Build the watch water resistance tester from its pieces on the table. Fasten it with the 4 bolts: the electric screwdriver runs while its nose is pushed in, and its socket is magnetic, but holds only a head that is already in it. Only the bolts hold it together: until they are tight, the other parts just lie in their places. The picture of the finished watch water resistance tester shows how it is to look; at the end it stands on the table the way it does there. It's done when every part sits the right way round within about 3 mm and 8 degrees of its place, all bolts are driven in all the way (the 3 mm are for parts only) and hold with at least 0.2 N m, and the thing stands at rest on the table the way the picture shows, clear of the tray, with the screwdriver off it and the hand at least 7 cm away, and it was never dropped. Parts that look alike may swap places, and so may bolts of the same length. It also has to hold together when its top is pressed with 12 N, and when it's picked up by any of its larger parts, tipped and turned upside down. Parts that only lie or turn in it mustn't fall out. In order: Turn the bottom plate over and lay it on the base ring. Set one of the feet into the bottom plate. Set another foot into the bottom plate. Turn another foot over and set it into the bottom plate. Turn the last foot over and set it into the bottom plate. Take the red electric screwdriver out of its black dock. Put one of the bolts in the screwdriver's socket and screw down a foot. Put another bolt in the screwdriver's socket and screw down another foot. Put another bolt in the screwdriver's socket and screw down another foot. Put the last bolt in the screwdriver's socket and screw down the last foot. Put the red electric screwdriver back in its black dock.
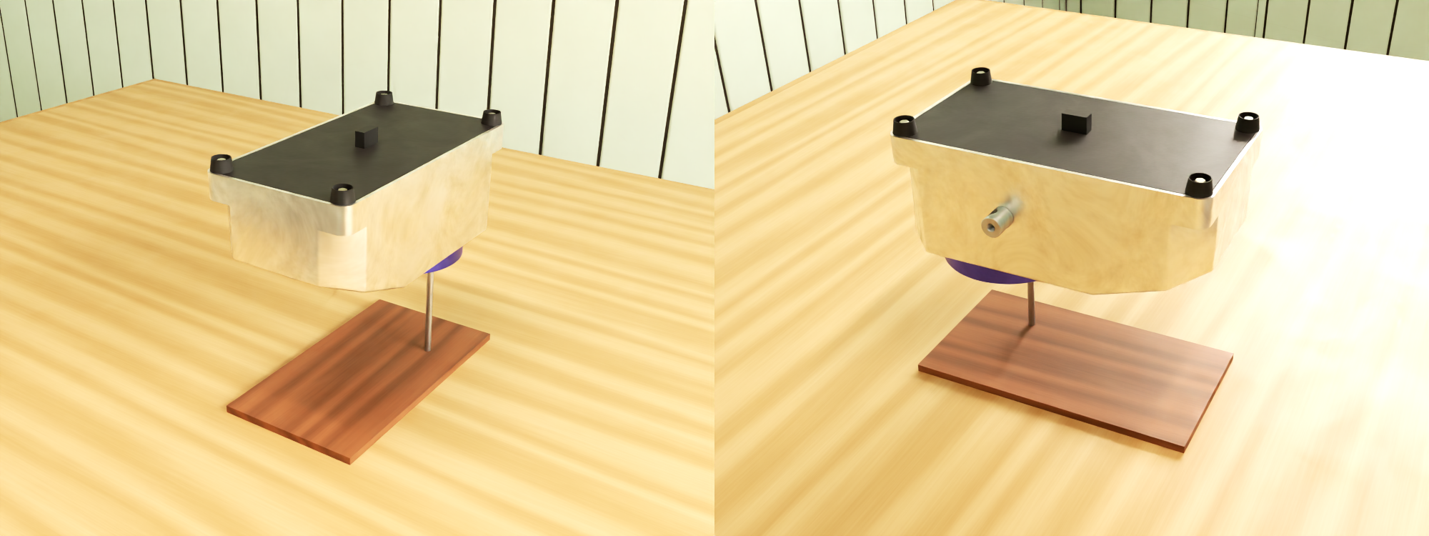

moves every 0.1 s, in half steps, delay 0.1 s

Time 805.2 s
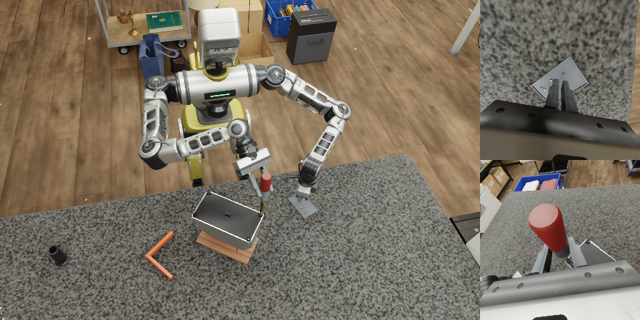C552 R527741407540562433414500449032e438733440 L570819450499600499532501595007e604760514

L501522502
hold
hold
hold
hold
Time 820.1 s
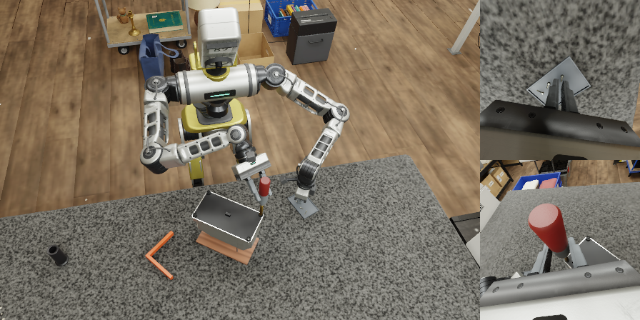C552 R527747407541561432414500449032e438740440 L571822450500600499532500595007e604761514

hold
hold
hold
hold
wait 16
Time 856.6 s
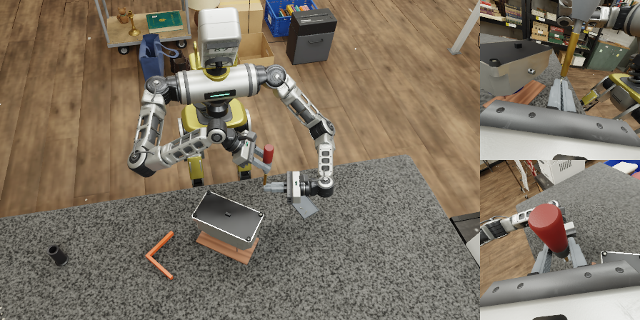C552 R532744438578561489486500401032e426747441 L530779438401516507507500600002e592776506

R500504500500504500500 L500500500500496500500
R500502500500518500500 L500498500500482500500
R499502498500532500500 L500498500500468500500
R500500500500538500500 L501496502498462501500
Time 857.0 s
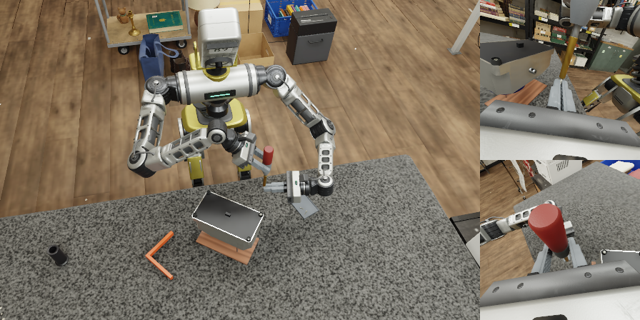C552 R531745438577561482477500403032e427746441 L530780438401516498498500600002e595776513

R499500498500540500500 L500496500498462501500
R499500498500540500500 L500500500500462500500
R499500498500538500500 L500500500500462500500
R499500498500538500500 L502498499498460501500
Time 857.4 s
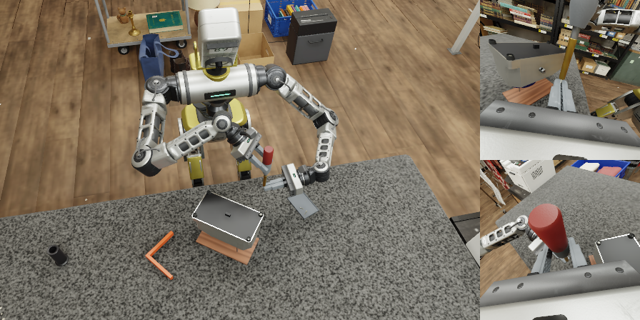C552 R531746437569562461450501413032e433743440 L529779438406517470470500595002e599776526

R499498498500534500500 L502498499500466503500
R500498500500512500500 L503498500501488502500
R500500500500492500500 L500500500500508500500
R497500500500490500500 L499500498500512500500
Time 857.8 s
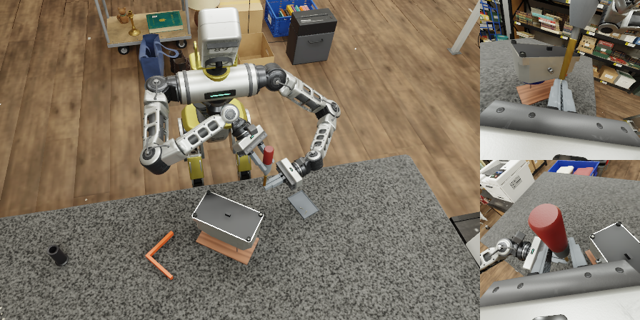C552 R531745437562561451437501422032e436742440 L530779438412516455454500589002e601775531

R498500501
hold
hold
Re506510501 Le488518504
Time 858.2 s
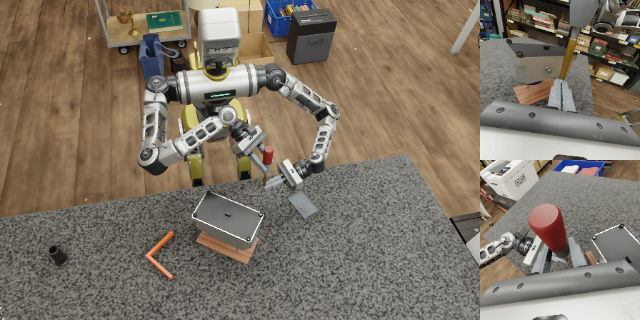C552 R531746437563561453440501420032e436742440 L530779438410516459458500591002e600775530

hold
hold
hold
hold
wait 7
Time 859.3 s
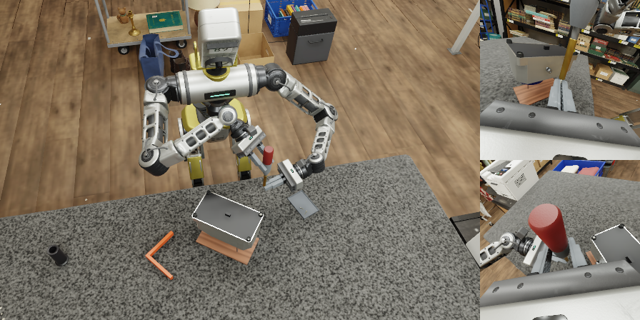C552 R531746437563561453440501420032e436744440 L530779438410516459458500591002e599777530

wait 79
L500500500500500500514
L500500500500500500508
hold
hold
R500492500 L501502502
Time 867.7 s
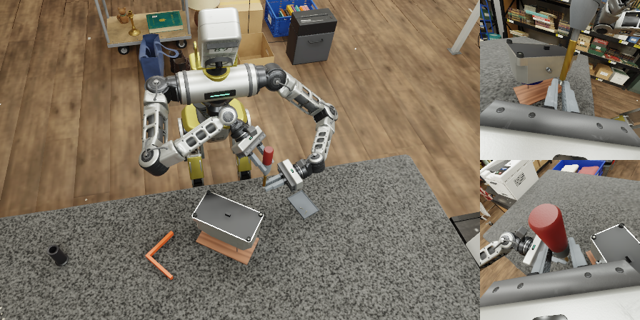C552 R531746437563562453440501420032e436744440 L530779438410516459458500591009e599777530

R500476500 L516502508499500498500
R493456497 L533504516500504493500
R471448487 L539512516500508483500
R443450469 L537518513500512476500
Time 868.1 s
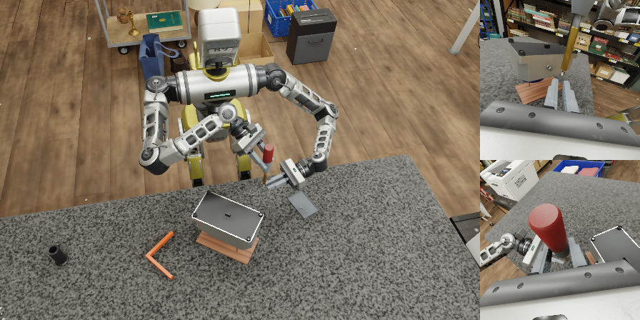C552 R530740437563562453440501420032e435739440 L534780440410519460460502592009e601774532

R424464459 L531522509498516470500
R417476456 L533524508498518467500
R416486455 L533526508501518467500
R416490455 L533528506501516467500
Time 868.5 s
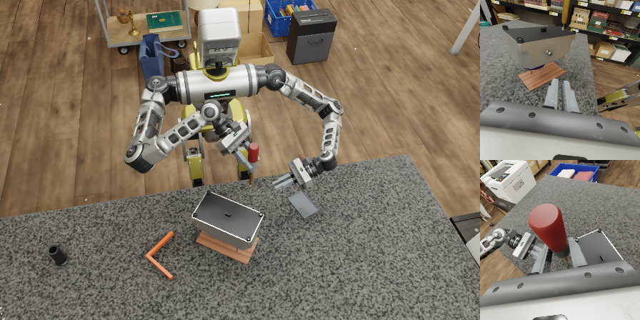C552 R514733428563561453440501420032e419740441 L542785443413539470472510595009e604769529

R414496456 L531530502499516468500
R414498456 L531528502498516467500
R414500456 L531528502498518467500
R413500454 L533528501499518468500
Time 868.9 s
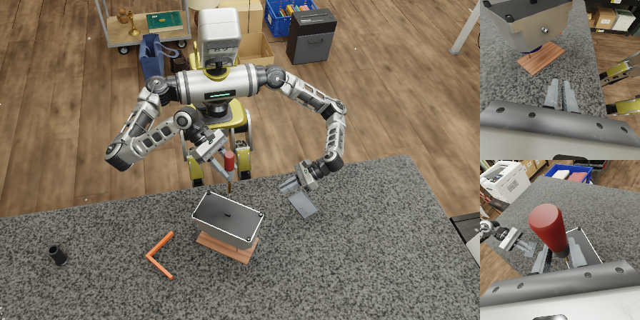C552 R496732418563561453440501420032e402743446 L549791443422559480487516598009e605766524

R413504454 L530530501501516467500
R415508457 L532530499500516466500
R428518465 L532530499498516467500
R443528472 L532530499499516468500
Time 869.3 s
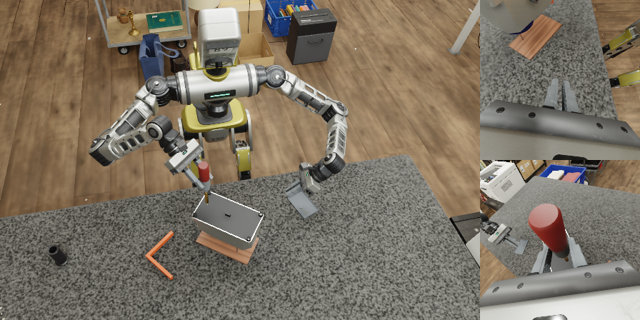C552 R477734409563561453440501420032e388746454 L555797443437577489504517598009e604764519

R467532484 L532530499499516468500
R485532493 L532528499498516467500
R497520500 L533530501498516467500
L532530499501518467500
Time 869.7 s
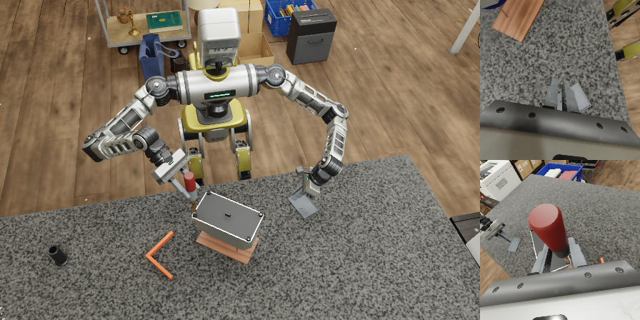C552 R471741406563561453440501420032e384749458 L562804443456589495519515597009e604763515

L530530498501518467500
L529530499498516467500
L529532499498516467500
L526534499499516468500
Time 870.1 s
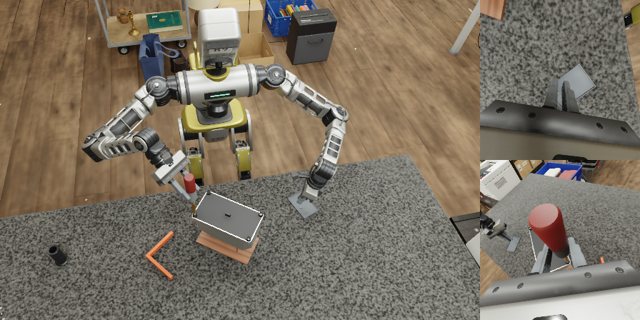C552 R471741406563561453440501420032e384749458 L569811443478598499534509594009e603762512

L522536499499516471500
L517536500499514474500
L510538500498508484500
L504536499500502493500
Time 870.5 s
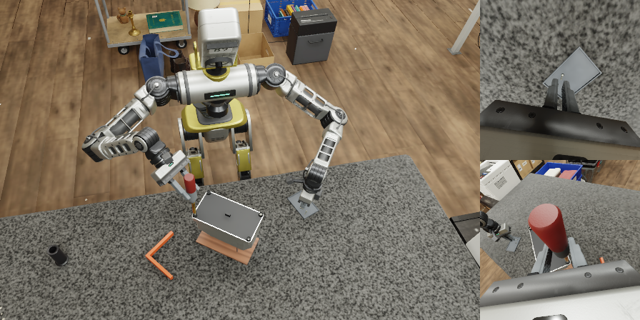C552 R471741406563561453440501420032e384749458 L573818442498600500545501589009e601764510

L501522502
hold
hold
L500500500
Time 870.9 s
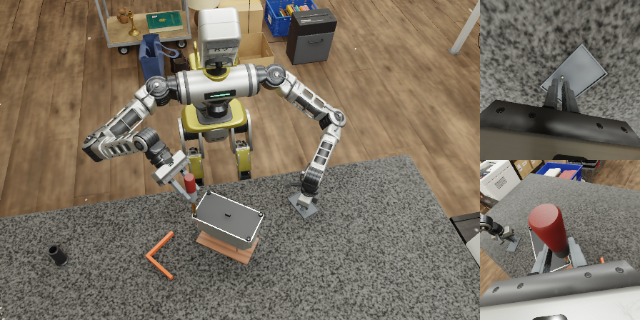C552 R471741406563561453440501420032e384749458 L573822443500600500545500589009e601765510

hold
hold
hold
hold
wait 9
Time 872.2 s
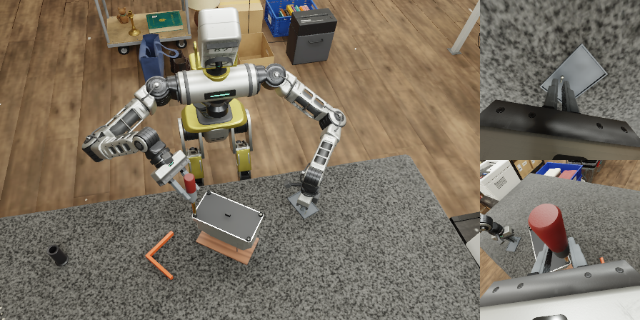C552 R471741406563561453440501420032e384749458 L573822443500600500545500589009e601765510

hold
hold
hold
hold
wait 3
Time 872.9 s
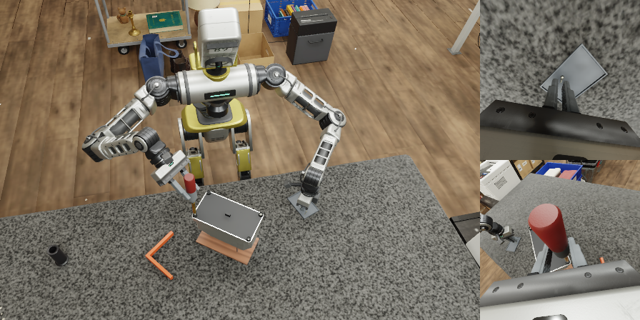C552 R471741406563561453440501420032e384749458 L573822443500600500545500589009e601765510

hold
hold
hold
hold
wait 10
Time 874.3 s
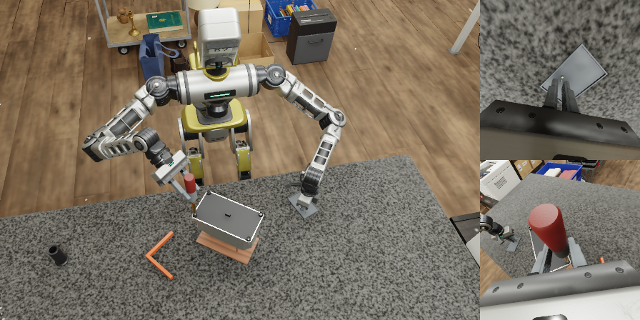C552 R471741406563561453440501420032e384749458 L573822443500600500545500589009e601765510

hold
hold
hold
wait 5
R500500500
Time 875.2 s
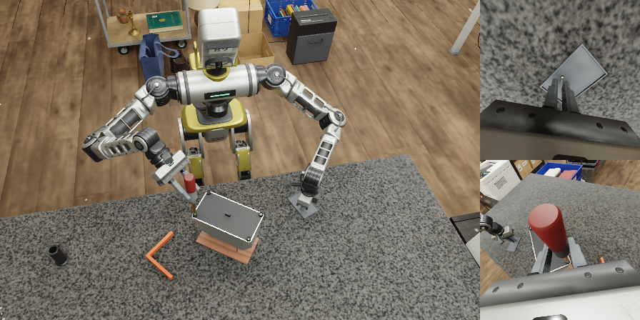C552 R471741406563561453440501420032e384749458 L573822443500600500545500589009e601765510

R498504501
R500506503
R500506503
R498504501
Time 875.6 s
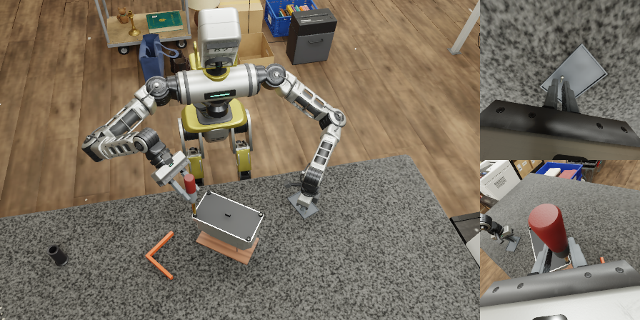C552 R471742406563561453440501420032e383749459 L573822443500600500545500589009e601765510

R498504501
R500504500
R500504500
R499502498
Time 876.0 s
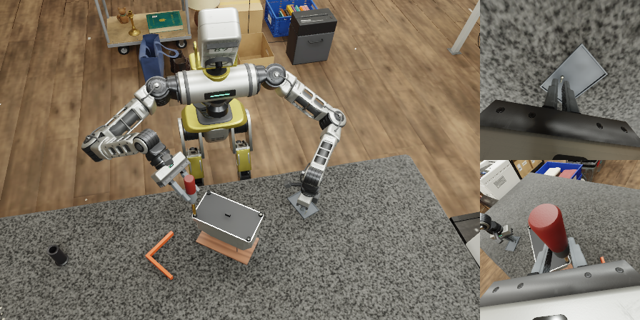C552 R471743406563561453440501420032e383750459 L573822443500600500545500589009e601765510

R498502501
R498502501
R500502500
R500502500
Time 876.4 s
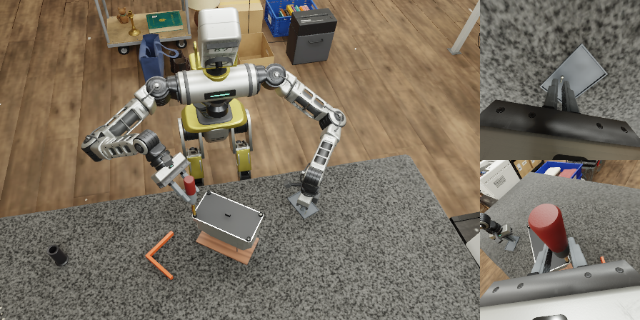C552 R471744406563561453440501420032e382750459 L573822443500600500545500589009e601765510

hold
hold
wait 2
Re504508499
hold
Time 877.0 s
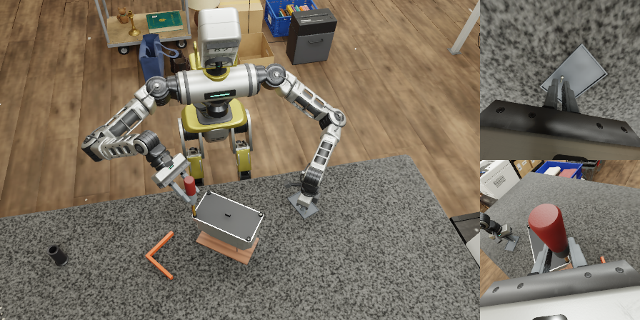C552 R471745406563561453440501420032e383751459 L573822443500600500545500589009e601765510

hold
hold
R500504500
R500510500
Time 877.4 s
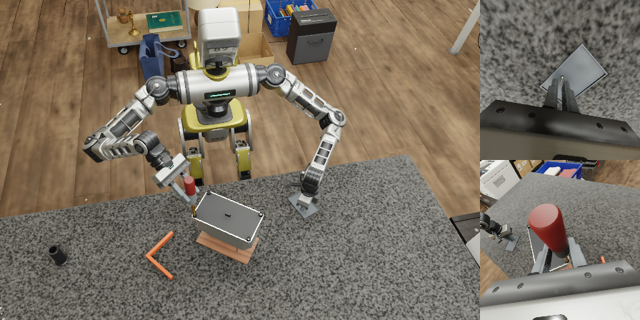C552 R471745406563561453440501420032e383751460 L573822443500600500545500589009e600765510

R500518500
R500518500
hold
hold
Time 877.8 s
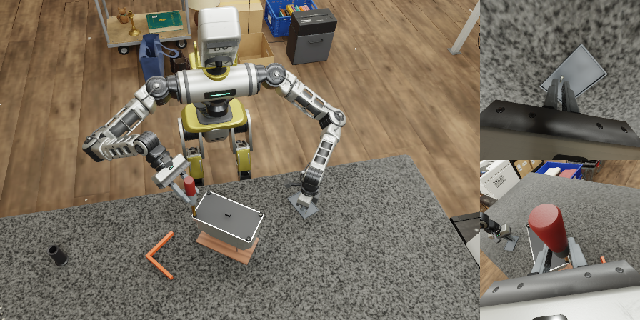C552 R470746406564561452440500420032e382752460 L573822443500600500545500589009e600765510

hold
hold
hold
hold
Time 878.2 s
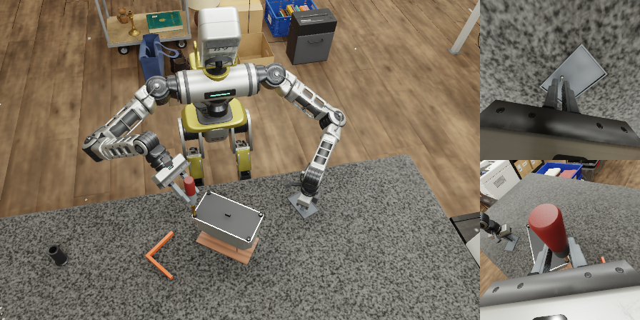C552 R470746406564561452440500420032e382752460 L573822443500600500545500589009e600765510

R502514499
hold
R500512497
hold
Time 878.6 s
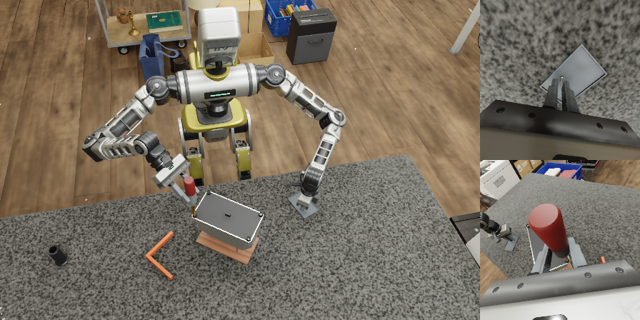C552 R470746406563561452440500420032e382752460 L573822443500600500545500589009e600765510

hold
R502512499
hold
hold
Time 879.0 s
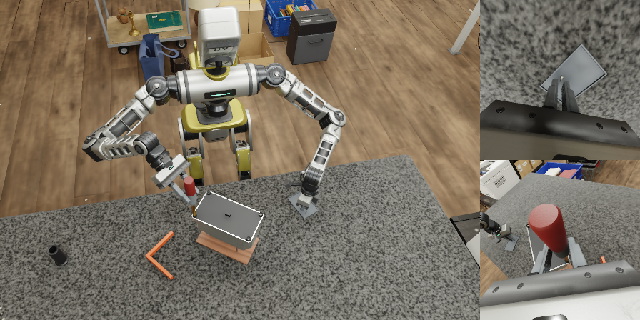C552 R470746406564561452440500420032e382752460 L573822443500600500545500589009e600765510

hold
R500514497
hold
hold
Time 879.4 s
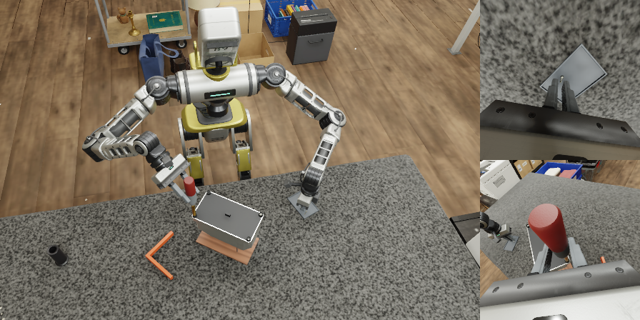C552 R470746406564561452440500420032e382752461 L573822443500600500545500589009e601765510

R502512499
hold
hold
hold
